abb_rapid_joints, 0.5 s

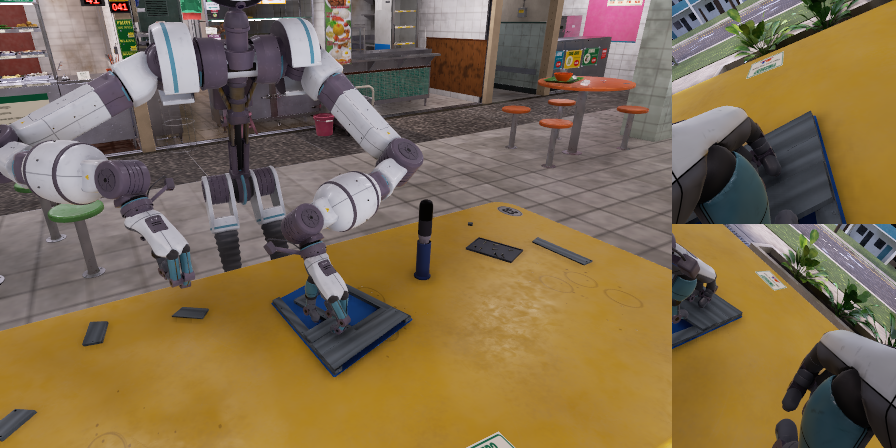R joints 39 68 -34 121 52 -57 25, 597 -324 930, 0 0 -100, 94 34 0, 2, tips 24 42 133, 27 75 136, 9 55 93. L joints 65 25 -77 96 14 -80 94, 703 -22 782, 6 -11 -99, -94 -33 -2, 26, tips 24 -26 133, 25 -90 135, 8 -54 92. Torso joints 520. Base. Camera 1529 -367 1458, -83 38 -42, 43 90 -3
T_ROB_R: MoveAbsJ [38.6,68.1,-34.4,120.8,51.8,-57.1,25.1], vmax, fine, tool0;
T_ROB_R: g_MoveTo 2.4;
T_ROB_R: Set_thumb [23.7,41.9,133.1];
T_ROB_R: Set_index [26.5,74.7,135.7];
T_ROB_R: Set_middle [8.7,54.6,93.0];
T_ROB_L: MoveAbsJ [65.3,25.0,-77.3,96.3,13.9,-80.5,93.6], vmax, fine, tool0;
T_ROB_L: g_MoveTo 25.5;
T_ROB_L: Set_thumb [24.2,-26.3,133.2];
T_ROB_L: Set_index [24.7,-90.2,135.4];
T_ROB_L: Set_middle [8.5,-54.3,92.3];
Set_torso [520.3];
Set_base [0.0,0.0,0.0];

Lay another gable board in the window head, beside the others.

T_ROB_R: MoveAbsJ [38.6,68.1,-34.4,120.8,51.9,-57.1,25.1], vmax, fine, tool0;
T_ROB_R: g_MoveTo 2.2;
T_ROB_R: Set_thumb [23.6,42.0,133.0];
T_ROB_R: Set_index [26.3,74.6,135.6];
T_ROB_R: Set_middle [8.7,54.7,93.1];
T_ROB_L: MoveAbsJ [65.4,24.9,-77.2,96.1,14.3,-80.7,93.3], vmax, fine, tool0;
T_ROB_L: g_MoveTo 0.0;
T_ROB_L: Set_thumb [25.9,-47.5,127.4];
T_ROB_L: Set_index [28.2,-69.6,128.4];
T_ROB_L: Set_middle [8.5,-54.2,85.9];
Set_base [-0.1,-0.1,0.0];
